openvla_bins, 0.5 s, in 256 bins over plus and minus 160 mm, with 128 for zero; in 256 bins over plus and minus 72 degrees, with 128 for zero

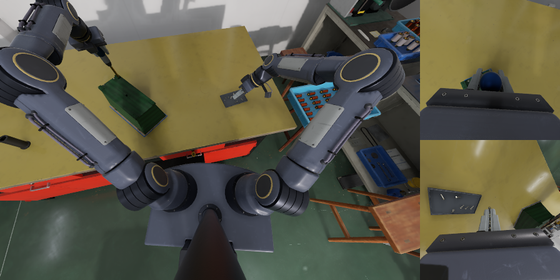R 135 -230 737, -55 31 77, -58 52 -62, 2. L -498 -401 642, -19 -7 98, 93 -35 16, 35. Base. Camera 1469, 0 -39 -92

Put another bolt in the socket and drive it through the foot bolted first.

128 139 98 75 126 193 0 128 128 129 128 128 128 0 128 128 128
